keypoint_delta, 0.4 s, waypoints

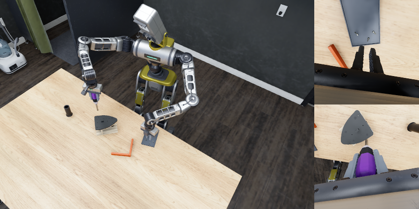R -345 1180 1029, 0 100 0, -98 -1 18, 32. L 16 1376 866, 1 100 -1, 83 -1 -56, 14. Base. Camera 2222, 4 76 64, 100 -5 0

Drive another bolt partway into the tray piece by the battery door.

R634518461470500503532501492 L501500499495501504504501498 B500500500
